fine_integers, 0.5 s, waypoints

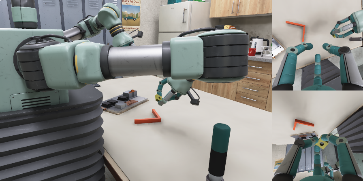R 460 -109 172, -20 65 -74, -90 18 40, 13, tips 0 -5 145, 17 8 145, -17 8 145. L 416 34 283, 32 -35 -88, 29 -85 44, 33, tips 0 25 147, 21 -12 146, -21 -12 147. Base. Camera -8 -716 421, 48 83 -27, 87 -50 1
46029,-10921,17194,-15776,22279,10084,1286,0,-510,14504,1734,830,14484,-1711,819,14505,41555,3368,28287,26532,5053,3538,3281,0,2467,14657,2094,-1201,14633,-2127,-1198,14674,0,0,0

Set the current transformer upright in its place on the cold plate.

45384,-1592,20208,-9674,25600,13953,0,0,146,14154,645,199,13907,-704,172,14008,42353,2461,26284,26400,5241,3547,3318,0,2467,14682,2129,-1219,14672,-2076,-1226,14682,1,-17,-3
